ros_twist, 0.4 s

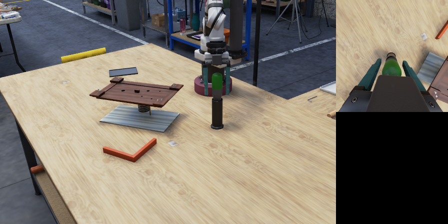R 206 280 142, 12 17 -98, 80 -60 0, 62. Camera 957 1205 667, -45 -77 -45, -84 53 -6

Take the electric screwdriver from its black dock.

twist: {linear: {x: 0.000, y: 0.000, z: -0.001}, angular: {x: 0.00, y: 0.00, z: 0.00}}
gripper: {position: 0.022}
